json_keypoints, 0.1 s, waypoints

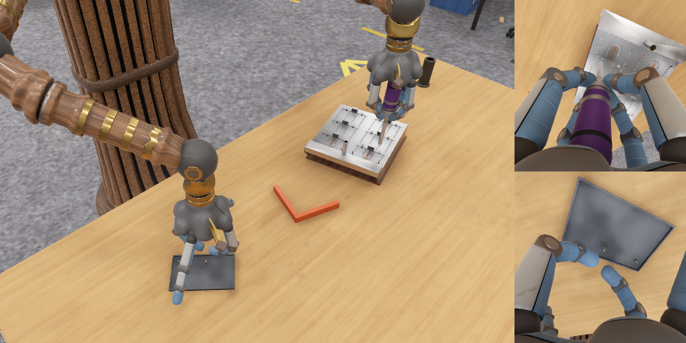R 719 -304 793, -1 0 -100, -89 -45 1, 12, tips 0 -16 163, 146 0 157, 0 16 163, -146 0 158. L 796 257 957, 5 1 -100, -15 -99 -1, 19, tips 0 19 177, 21 0 177, 0 -19 177, -17 0 177. Base. Camera 1260 -660 1630, -53 51 -68, 69 72 0
{"right": {"points": [719.7, -303.7, 912.6, 733.4, -296.6, 792.5, 704.7, -311.2, 792.7], "thumb": [0.0, -16.0, 162.8], "index": [145.8, 0.1, 157.5], "middle": [-0.4, 15.8, 162.8], "ring": [-145.6, -0.2, 157.6]}, "left": {"points": [789.4, 256.3, 1077.2, 792.9, 238.0, 957.1, 798.8, 276.2, 957.7], "thumb": [0.0, 19.4, 176.8], "index": [21.2, 0.1, 177.3], "middle": [0.4, -18.9, 176.7], "ring": [-17.2, 0.0, 177.4]}, "base": [0.0, 0.0, 0.000]}

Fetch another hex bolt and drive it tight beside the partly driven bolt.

{"right": {"points": [719.3, -304.4, 913.0, 733.2, -297.1, 792.9, 704.0, -312.0, 793.1], "thumb": [0.0, -16.5, 162.9], "index": [146.1, 0.1, 157.2], "middle": [-0.4, 16.8, 162.9], "ring": [-145.3, -0.2, 158.2]}, "left": {"points": [790.8, 257.8, 1074.5, 795.3, 248.3, 954.4, 798.8, 272.0, 955.0], "thumb": [3.0, 7.0, 169.7], "index": [-10.8, -4.1, 155.2], "middle": [5.3, 9.3, 157.7], "ring": [2.8, -3.9, 164.6]}, "base": [0.0, -0.3, -0.001]}
